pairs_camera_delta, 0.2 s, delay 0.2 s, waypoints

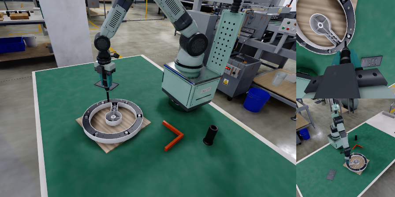R -225 -82 871, -6 81 58, -92 -27 28, 29. Camera 616, 6 -81 -58

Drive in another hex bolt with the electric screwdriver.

position x=+1 y=-1 z=-1 rotation rx=-0.8 ry=-0.2 rz=+0.2 grip=-28
